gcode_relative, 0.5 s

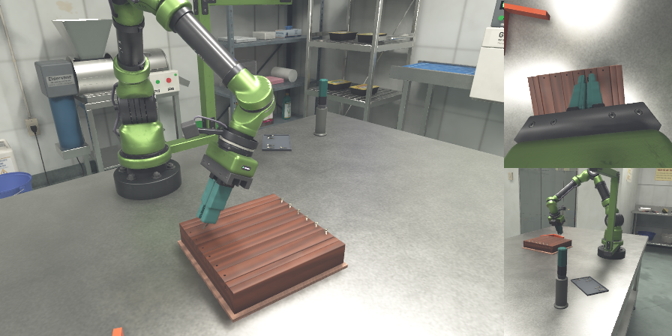R 369 -39 98, -6 -46 -89, -100 8 2, 6. Camera 846 -312 432, -72 56 -41, 62 78 -2

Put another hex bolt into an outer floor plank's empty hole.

G91 G1 X69.5 Y-35.8 Z3.8 A38.4 B-2.3 C-3.5 S0.0
